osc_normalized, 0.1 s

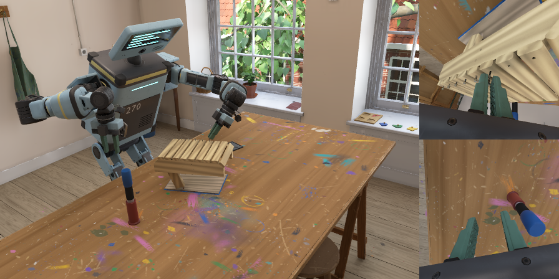R 424 -428 280, 0 0 -100, 91 41 0, 35. L 550 21 198, -31 -55 -78, 87 -49 0, 6. Base. Camera 1550 -1178 868, -59 70 -40, 78 63 -6

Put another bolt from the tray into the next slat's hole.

[0.000, 0.000, 0.000, 0.000, 0.000, 0.000, 0.36, 0.000, 0.000, 0.003, 0.010, 0.001, 0.000, 1.00, 0.000, 0.000, 0.000]
